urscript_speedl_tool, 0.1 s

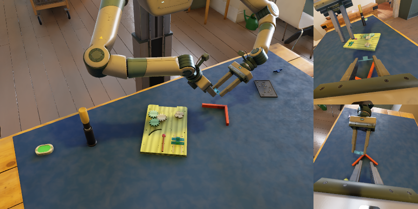R 252 792 908, 55 78 30, 47 1 -88, 28. L 311 856 988, -75 54 -38, -36 14 92, 55. Base. Camera 1736, 0 69 72, 100 0 0

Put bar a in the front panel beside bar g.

speedl(in_tool([0.000, 0.000, 0.000, 0.00, 0.00, 0.00]), a=5) # right
rq_move(200) # right
speedl(in_tool([0.098, -0.096, 0.081, 0.01, 0.40, -0.33]), a=5) # left
rq_move(166) # left
set_base([0.000, 0.000, 0.00])
